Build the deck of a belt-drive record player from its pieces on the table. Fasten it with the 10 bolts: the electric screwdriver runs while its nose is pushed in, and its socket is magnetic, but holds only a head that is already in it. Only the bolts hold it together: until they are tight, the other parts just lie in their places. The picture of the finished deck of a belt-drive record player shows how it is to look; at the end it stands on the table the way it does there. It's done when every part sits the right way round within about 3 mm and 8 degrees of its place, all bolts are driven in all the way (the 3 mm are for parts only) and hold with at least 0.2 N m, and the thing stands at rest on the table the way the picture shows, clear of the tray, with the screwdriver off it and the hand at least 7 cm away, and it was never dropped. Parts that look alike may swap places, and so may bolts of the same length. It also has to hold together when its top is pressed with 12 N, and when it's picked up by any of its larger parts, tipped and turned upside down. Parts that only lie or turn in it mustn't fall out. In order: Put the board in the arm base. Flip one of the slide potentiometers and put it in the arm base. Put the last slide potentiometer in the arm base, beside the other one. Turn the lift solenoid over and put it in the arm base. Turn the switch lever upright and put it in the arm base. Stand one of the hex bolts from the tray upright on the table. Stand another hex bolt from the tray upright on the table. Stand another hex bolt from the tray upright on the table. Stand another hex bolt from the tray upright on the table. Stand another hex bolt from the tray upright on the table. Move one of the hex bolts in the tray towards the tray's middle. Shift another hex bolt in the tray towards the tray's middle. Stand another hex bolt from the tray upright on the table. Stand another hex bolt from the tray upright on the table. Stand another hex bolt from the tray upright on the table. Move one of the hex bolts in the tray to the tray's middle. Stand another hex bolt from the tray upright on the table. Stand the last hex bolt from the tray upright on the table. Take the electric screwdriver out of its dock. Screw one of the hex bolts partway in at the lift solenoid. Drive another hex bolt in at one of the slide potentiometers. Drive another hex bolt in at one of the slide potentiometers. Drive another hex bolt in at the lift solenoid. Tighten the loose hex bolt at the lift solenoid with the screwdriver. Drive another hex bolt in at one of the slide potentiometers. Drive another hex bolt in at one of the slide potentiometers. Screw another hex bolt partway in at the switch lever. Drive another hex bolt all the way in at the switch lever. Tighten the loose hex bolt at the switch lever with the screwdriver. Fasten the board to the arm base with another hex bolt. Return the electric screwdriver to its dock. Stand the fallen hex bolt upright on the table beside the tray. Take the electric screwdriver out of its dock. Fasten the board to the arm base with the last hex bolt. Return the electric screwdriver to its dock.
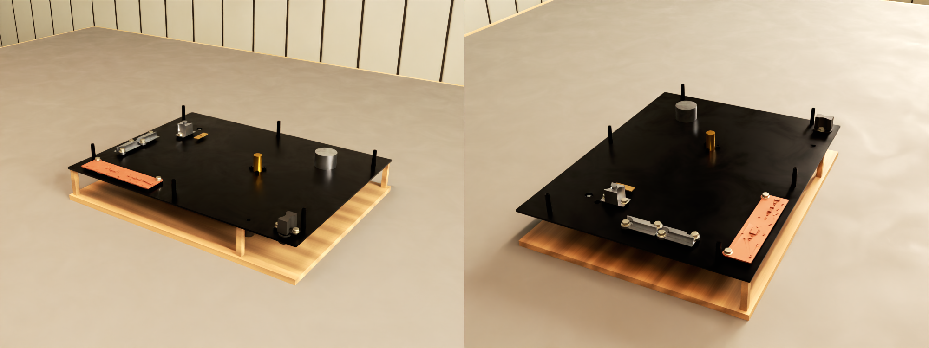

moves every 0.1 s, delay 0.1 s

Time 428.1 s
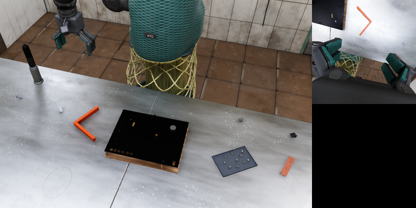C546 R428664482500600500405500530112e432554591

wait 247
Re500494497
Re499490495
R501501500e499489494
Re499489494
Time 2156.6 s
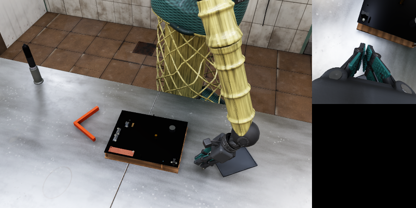C546 R545734403451587510521500598006e535576434

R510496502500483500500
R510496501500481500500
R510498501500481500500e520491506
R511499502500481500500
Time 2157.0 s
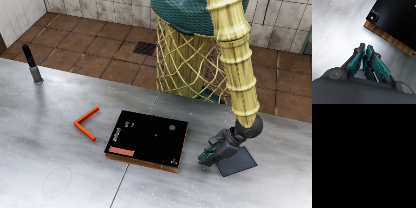C546 R549733404450587497495500600006e540573436

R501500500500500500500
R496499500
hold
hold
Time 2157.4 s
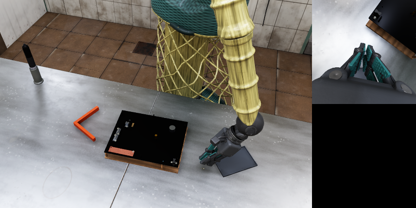C546 R550733404451587496491500600006e542572437

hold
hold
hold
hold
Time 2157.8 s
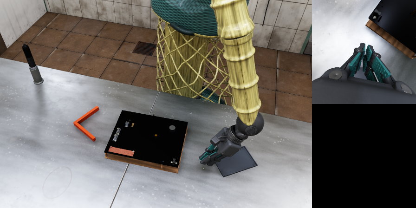C546 R550733404451587496492500600006e542572437

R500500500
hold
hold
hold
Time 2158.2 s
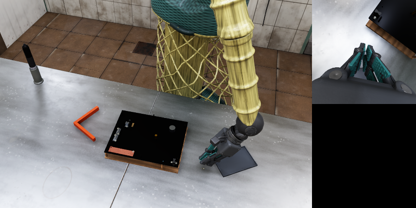C546 R550733404451587496492500600006e542572437

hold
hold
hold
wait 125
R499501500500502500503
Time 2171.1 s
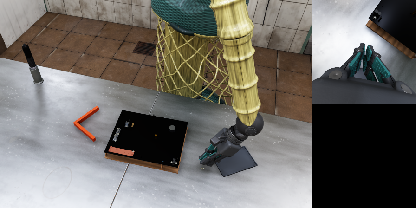C546 R550733404451587496492500600006e542572437

R497502499500504500500
R495503498500506500500
R494504498500507501500
R495504498500506501500
